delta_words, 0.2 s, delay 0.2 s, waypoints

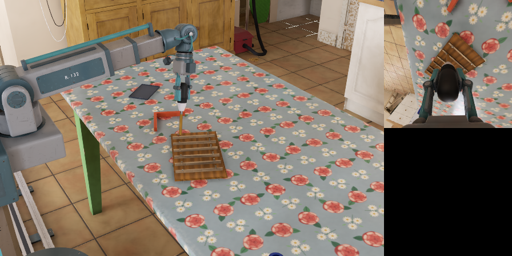R -49 728 1512, -7 96 -28, 68 25 69, 36. Base. Camera 914, -1 50 87, 100 2 0

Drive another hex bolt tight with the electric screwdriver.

R left 2 up 6 near 8 tipaway 13 tipright 3 close 16 B500499500
